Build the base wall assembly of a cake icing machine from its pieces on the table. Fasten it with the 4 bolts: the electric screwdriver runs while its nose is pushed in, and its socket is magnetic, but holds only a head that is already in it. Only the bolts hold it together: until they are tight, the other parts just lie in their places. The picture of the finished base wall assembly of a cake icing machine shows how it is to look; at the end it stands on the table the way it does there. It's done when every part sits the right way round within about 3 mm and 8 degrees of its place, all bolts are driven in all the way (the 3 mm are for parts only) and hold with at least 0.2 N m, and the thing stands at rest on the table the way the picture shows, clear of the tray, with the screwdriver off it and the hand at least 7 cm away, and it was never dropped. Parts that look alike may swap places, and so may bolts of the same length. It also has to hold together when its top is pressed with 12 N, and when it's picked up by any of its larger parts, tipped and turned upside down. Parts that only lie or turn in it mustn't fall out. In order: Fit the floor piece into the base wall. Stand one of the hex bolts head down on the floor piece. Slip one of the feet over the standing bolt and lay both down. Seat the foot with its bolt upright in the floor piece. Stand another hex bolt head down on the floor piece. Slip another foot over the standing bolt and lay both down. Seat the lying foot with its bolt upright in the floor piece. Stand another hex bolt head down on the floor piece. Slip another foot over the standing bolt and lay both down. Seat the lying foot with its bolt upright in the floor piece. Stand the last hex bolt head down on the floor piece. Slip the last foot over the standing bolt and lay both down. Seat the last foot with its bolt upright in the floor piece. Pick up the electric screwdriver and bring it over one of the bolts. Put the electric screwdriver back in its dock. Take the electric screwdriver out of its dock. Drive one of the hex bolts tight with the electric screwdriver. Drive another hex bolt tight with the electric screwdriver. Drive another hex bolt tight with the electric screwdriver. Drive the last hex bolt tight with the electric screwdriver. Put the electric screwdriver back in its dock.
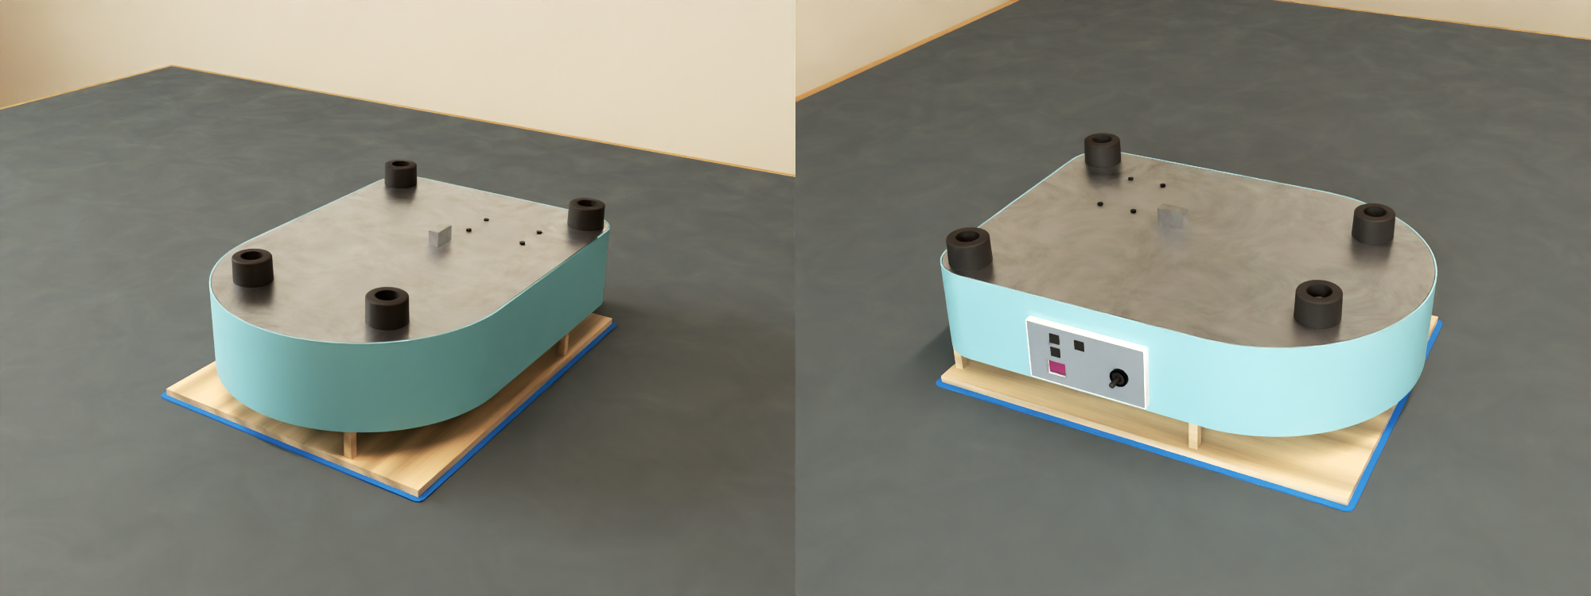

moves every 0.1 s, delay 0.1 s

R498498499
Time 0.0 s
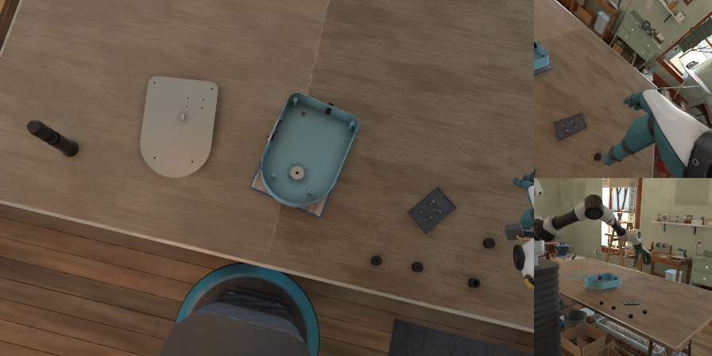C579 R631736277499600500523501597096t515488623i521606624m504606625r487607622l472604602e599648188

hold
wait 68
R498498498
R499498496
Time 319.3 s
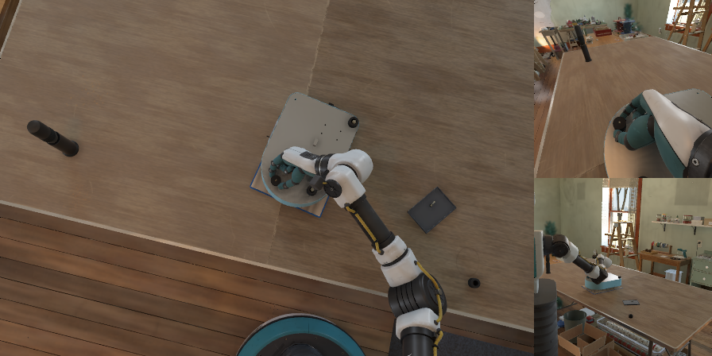C579 R506786302450578462440501580011t514528624i515565625m507545564r490542557l478541552e581752228

R489498490504500495500
R492498493506500492500
R495496496509500489500
R495496496511500486500t501507499
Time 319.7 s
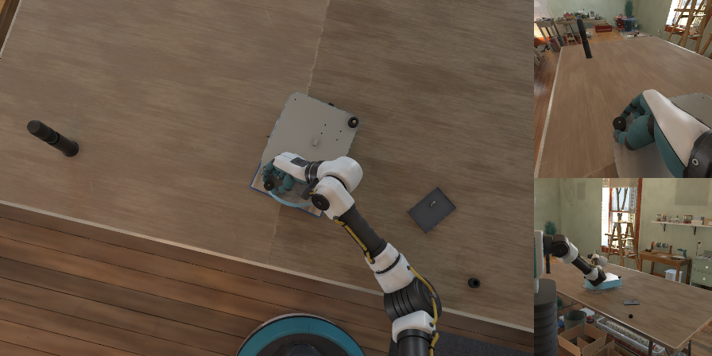C579 R502787299455583466440501580011t515528624i515565625m507545564r490542557l478541552e579755226

R495496495512500484500
R495497495512500483500
R495498495512500483500
R495499495512499483500
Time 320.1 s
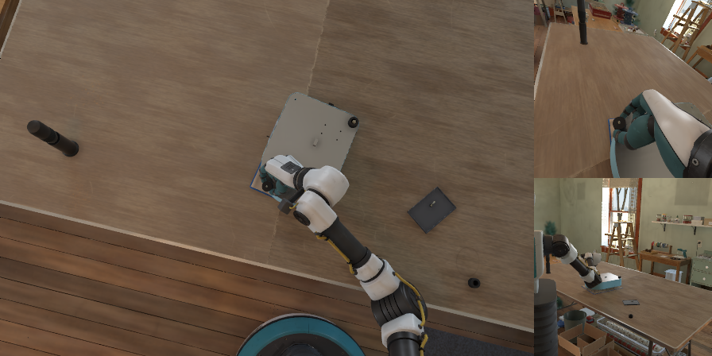C579 R501786298471593478441500580011t515528625i515565625m507545564r490542557l478541552e572760223

R494498495512499483500
R494498495513500483500
R495499494513500483500
R495500494512500483500
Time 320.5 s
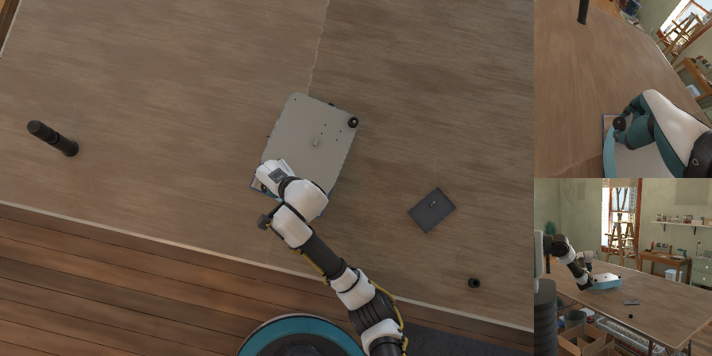C579 R500787298496600496441501580011t515528625i515565625m507545564r490542557l478541552e559765218

R495501495512500483500
R496502495512500483500
R496501495513500483500
R496501496513500483500
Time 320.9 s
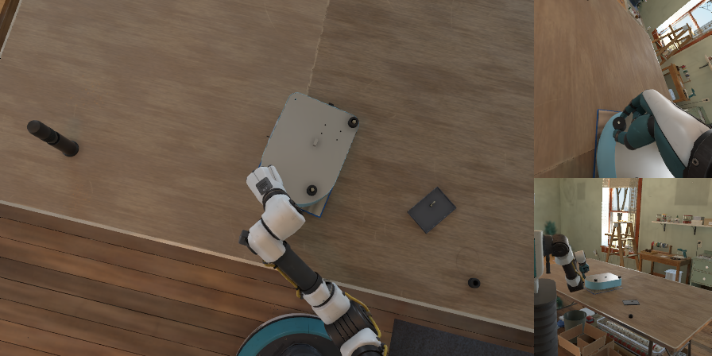C579 R499787297519597513441501581011t515528625i515565625m507545564r490542557l478541552e546769211

R496502496513500483500
R496502496512500484500
R496502496512500483500
R497502496513500483500
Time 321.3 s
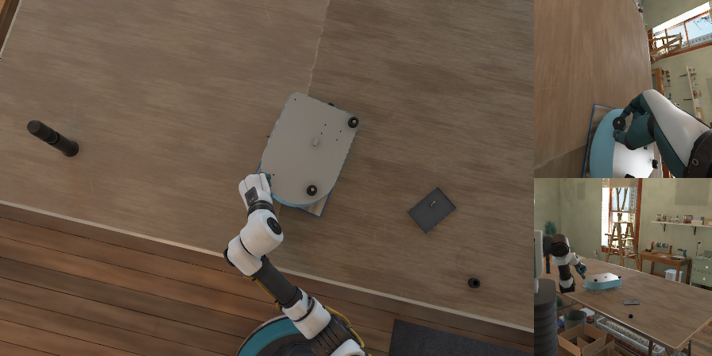C579 R498788296540587528441501581011t515528625i515565625m507545564r490542557l478541552e537771203

R497501496512499484500
R497499496511500486500
R498494497509500489500
R500490498505500493500
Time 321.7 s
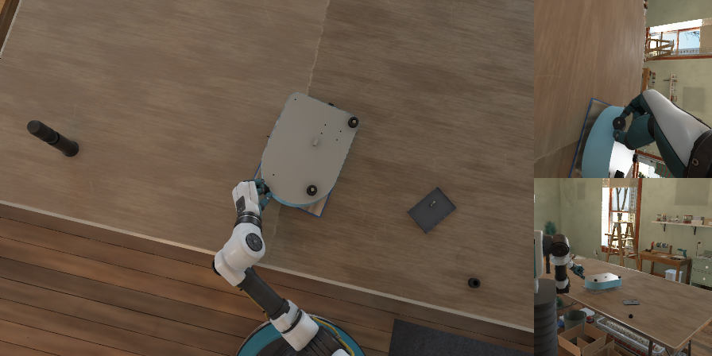C579 R498788296558571541441501581011t515528625i515565625m507545564r490542557l478541552e531772197

R503487501
R507488504
R511493507
R513497508
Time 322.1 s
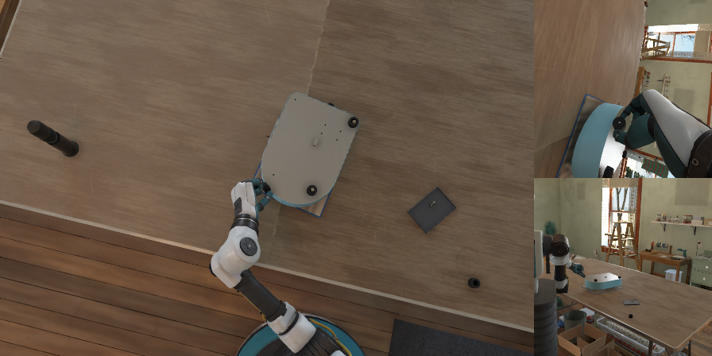C579 R498785296562565544441501581011t515528625i515565625m507545564r490542557l478541552e531772197

R513498509501500500500
R513498509
R513498509
R513498508
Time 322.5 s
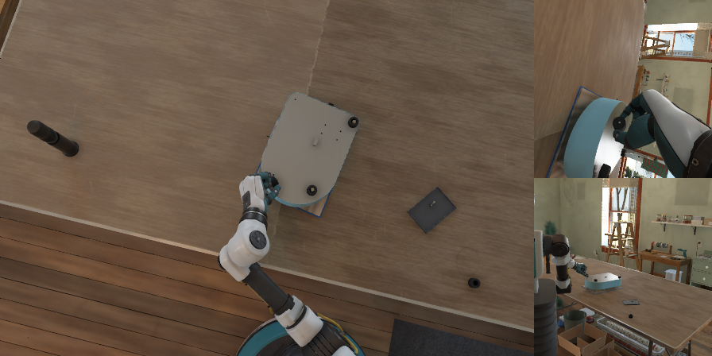C579 R504784300562565545441501581011t515528625i515565625m507545564r490542557l478541552e535772200

R510498505
R505498502
hold
hold
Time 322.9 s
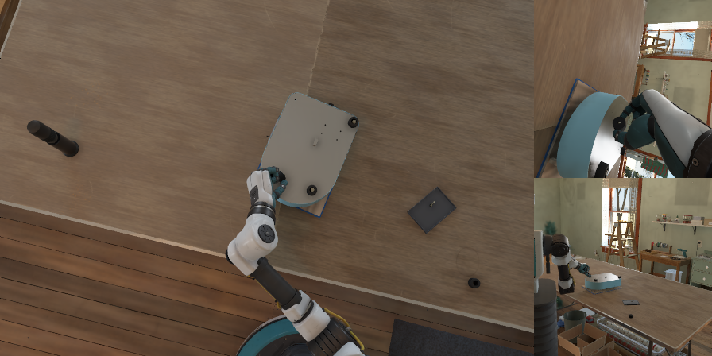C579 R508784303562565545441500581011t515528625i515565625m507545564r490542557l478541552e538772202

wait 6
Rt501507498
hold
hold
Rt501508498
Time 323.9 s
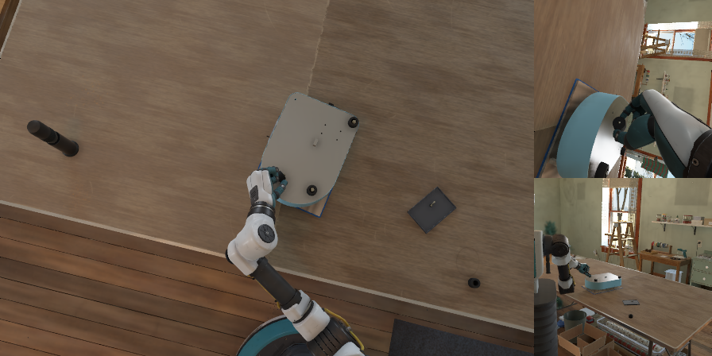C579 R508784303562565545441500581011t515528624i515565625m507545564r490542557l478541552e538772202

R501501499t501511497i502490497
R501504499m500500499r500501499l500500499
R501505499t501511497i502489497
R500502499
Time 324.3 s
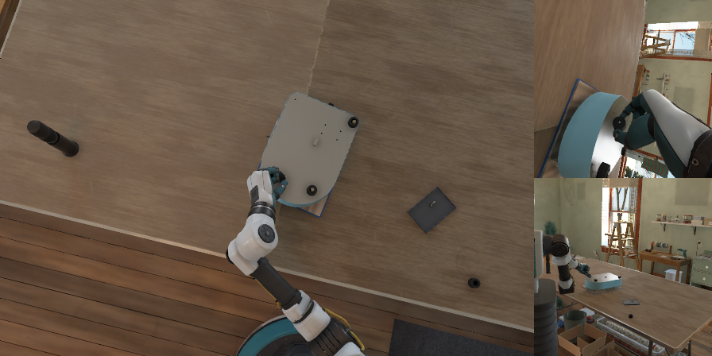C579 R508786303562565545441501581011t515529624i515565625m507545564r490542557l478541552e538772202

R500500499m500500499
Rt501510498i501491498
Rt500504499i500496499
Rt500499500i500501500m500500501
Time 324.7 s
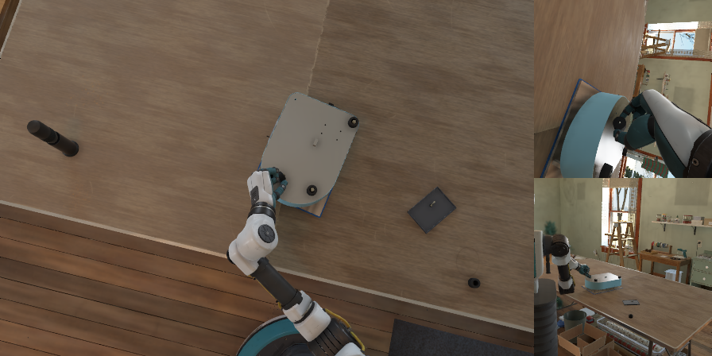C579 R508786303562565545441500581011t515529624i515565625m507545563r490543556l478541551e539772202

Rt500497500i500503500
Rt501495500i501504500
Rt501493500i500506500m500499504r500498503l500500502
Ri500504500m500499507r500499503l500499503
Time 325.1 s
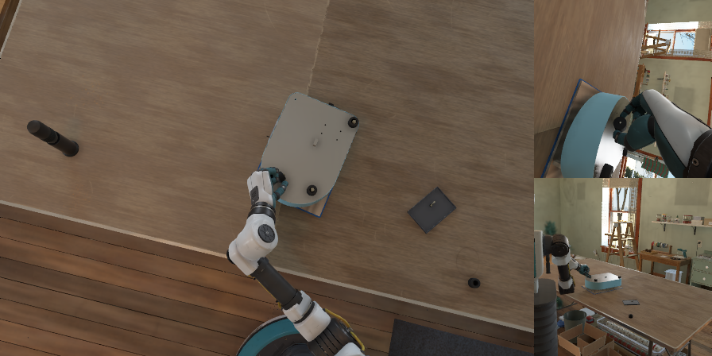C579 R508787303562565545441501581015t515526624i515568625m507545564r490543556l478541551e539772202

Rt500497500m500499507r500498507l501498506
Rm499500506
R500497499498500502500r500500504l500500503
R501496499496500505500m500500502r500500502l500500502
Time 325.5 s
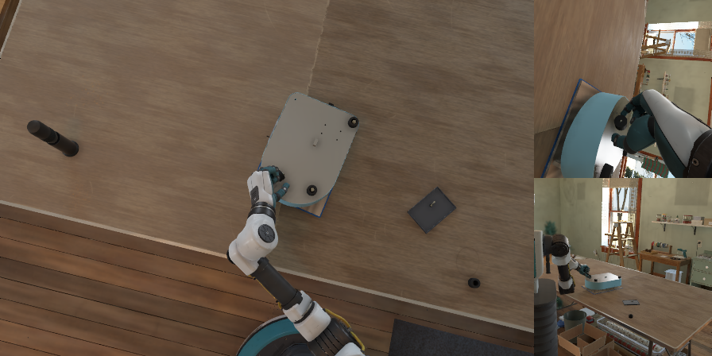C579 R508787303562565545441501581022t515521624i515572625m507543571r490541562l478540556e539772202

R501495500494500509500m500500501r500500502
R502496500491500513500m500500501
R502496500489500515500l501500501
R502496500489500515500
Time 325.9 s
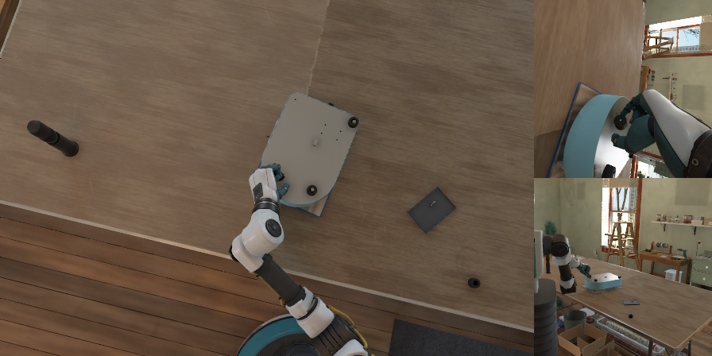C579 R508786303556572540441501581022t515520624i515573625m506543573r490541565l478539558e541772204

R502496500489500515500
R502495501489500516500
R503495501488500516500
R503496501488500516500
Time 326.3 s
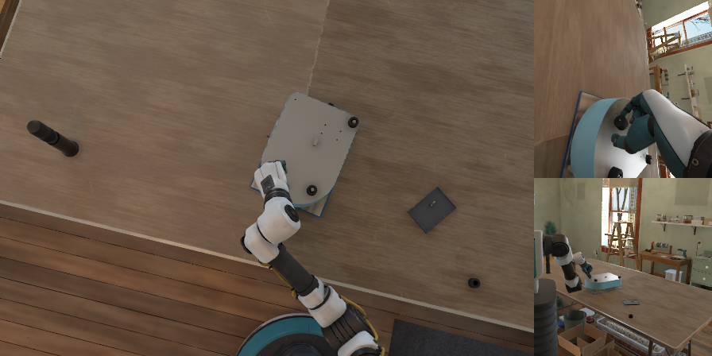C579 R508786303536589526441500581022t515520624i515573625m506543574r490541566l479539559e547769211

R503496501488500516500
R503497501489500516500
R503497501489500516500
R503498501489500516500
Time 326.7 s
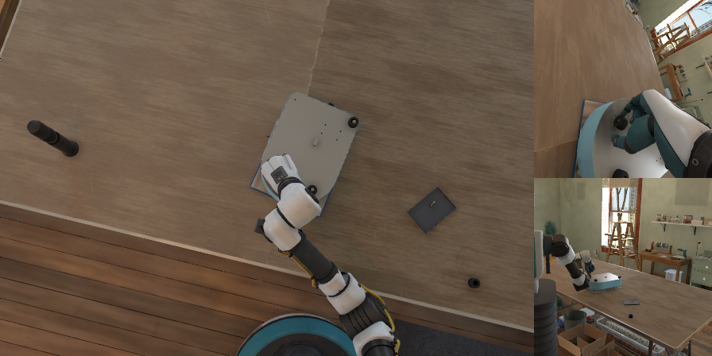C579 R509786304516598511441500580022t515520624i515573625m506543574r490541566l479539559e557766218

R503497501488500516500
R503498501488500515500
R504498501488500515500
R503499501489500516500
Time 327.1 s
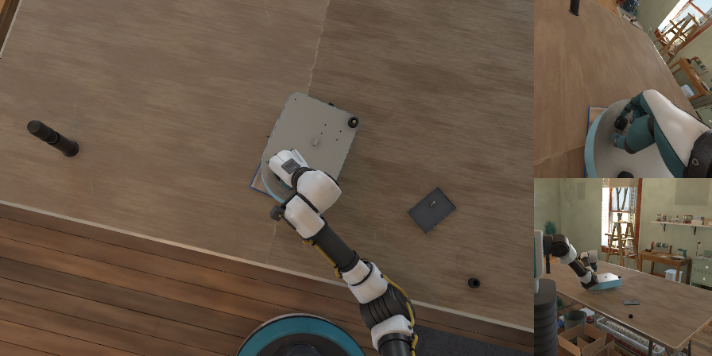C579 R509786304495600495441501580022t515520624i515573625m506543574r490541566l479539559e568760223

R503499501489500516500
R503499500489500516500
R503498500489500516500
R503499500489500516500
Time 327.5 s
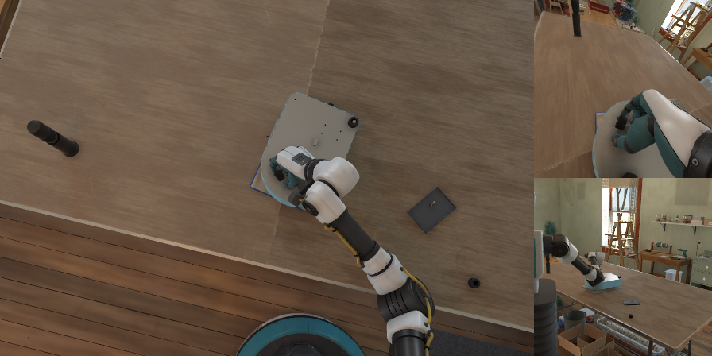C579 R509786304474594480440501580022t515520624i515573625m506543574r490541566l479539559e577755226

R502499501489500516500
R503500501488500515500
R503499501489500515500
R502499501490501514500
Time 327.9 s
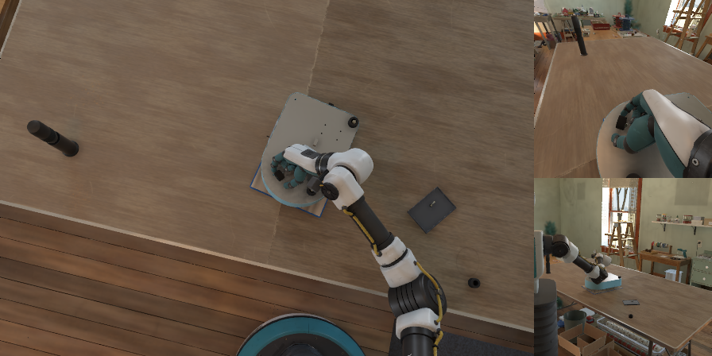C579 R509786304454582465440501580022t515520624i515573625m506543574r490541566l479539559e581751229

R501499500492501511500
R501499499494500508500
hold
R500498499499500502500
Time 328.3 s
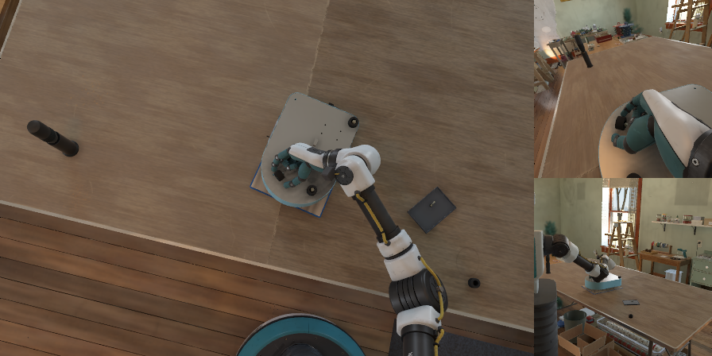C579 R510786305443570457441501580022t515520624i515573625m506543574r490541566l479539559e580748231

hold
R500498498
hold
hold
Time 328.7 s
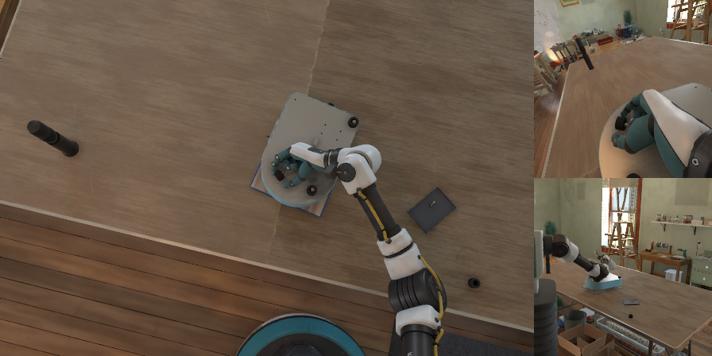C579 R509786305441567456440500580022t515520624i515573625m506543574r490541566l479539559e580748231

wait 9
R500498499
R500499500
R500500501
R500500502
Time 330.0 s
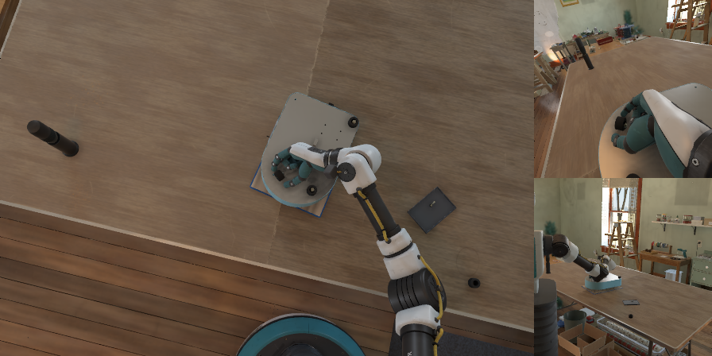C579 R510786305441567456440500580022t515520624i515573625m506543574r490541566l479539559e580748231

hold
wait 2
Rt500502500i500499500
Rt500505500i500497500
hold
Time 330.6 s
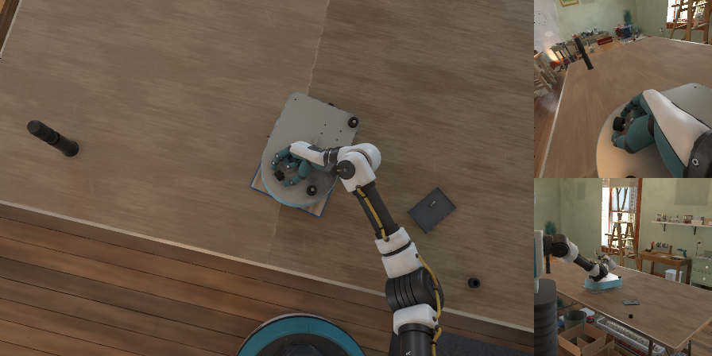C579 R509787306441567456440500580021t515521624i515572625m506543574r490541566l479539559e579748232

Rt500504500i500496500
Rt500504500
Rt500504500i500497500
Rt500504500i500497500
